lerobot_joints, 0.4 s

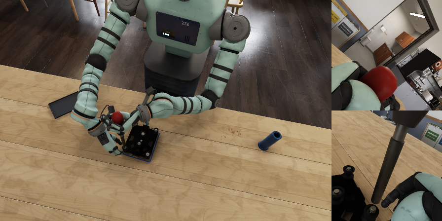R joints 58 24 -23 68 90 -81 20, 612 -56 819, -27 35 -90, 79 61 0, 15, tips 13 20 105, 13 58 105, 5 36 62. L joints 48 7 -23 94 28 -33 111, 613 -87 1030, 21 -97 13, -98 -20 9, 0, tips 12 -42 99, 16 -31 100, 4 -33 99. Torso joints 192. Base. Camera 846 158 1554, -53 -12 -84, -32 94 7
{"right_j1.pos": 57.7, "right_j2.pos": 23.6, "right_j3.pos": -23.0, "right_j4.pos": 67.8, "right_j5.pos": 90.1, "right_j6.pos": -81.2, "right_j7.pos": 19.6, "right_grip.pos": 18, "right_thumb_x.pos": 12.6, "right_thumb_y.pos": 20.1, "right_thumb_z.pos": 104.8, "right_index_x.pos": 13.1, "right_index_y.pos": 58.3, "right_index_z.pos": 105.0, "right_middle_x.pos": 5.2, "right_middle_y.pos": 36.3, "right_middle_z.pos": 62.1, "left_j1.pos": 48.1, "left_j2.pos": 6.9, "left_j3.pos": -22.8, "left_j4.pos": 94.1, "left_j5.pos": 28.2, "left_j6.pos": -33.0, "left_j7.pos": 111.0, "left_grip.pos": 0, "left_thumb_x.pos": 11.7, "left_thumb_y.pos": -42.1, "left_thumb_z.pos": 99.0, "left_index_x.pos": 16.5, "left_index_y.pos": -31.0, "left_index_z.pos": 100.0, "left_middle_x.pos": 4.2, "left_middle_y.pos": -32.8, "left_middle_z.pos": 99.2, "t1.pos": 192.2, "forward.pos": 0.0, "left.pos": 0.0, "turn_left.pos": 0.0}

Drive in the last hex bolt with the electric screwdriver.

{"right_j1.pos": 56.1, "right_j2.pos": 22.3, "right_j3.pos": -23.8, "right_j4.pos": 68.4, "right_j5.pos": 88.0, "right_j6.pos": -79.1, "right_j7.pos": 19.2, "right_grip.pos": 18, "right_thumb_x.pos": 12.8, "right_thumb_y.pos": 19.6, "right_thumb_z.pos": 104.7, "right_index_x.pos": 13.0, "right_index_y.pos": 58.1, "right_index_z.pos": 105.0, "right_middle_x.pos": 5.1, "right_middle_y.pos": 36.4, "right_middle_z.pos": 62.3, "left_j1.pos": 48.2, "left_j2.pos": 6.9, "left_j3.pos": -22.8, "left_j4.pos": 94.2, "left_j5.pos": 28.3, "left_j6.pos": -33.3, "left_j7.pos": 111.1, "left_grip.pos": 0, "left_thumb_x.pos": 22.6, "left_thumb_y.pos": -61.7, "left_thumb_z.pos": 87.6, "left_index_x.pos": 14.5, "left_index_y.pos": -9.9, "left_index_z.pos": 83.7, "left_middle_x.pos": 4.1, "left_middle_y.pos": -30.6, "left_middle_z.pos": 97.8, "t1.pos": 192.4, "forward.pos": 0.0, "left.pos": -0.1, "turn_left.pos": 0.0}
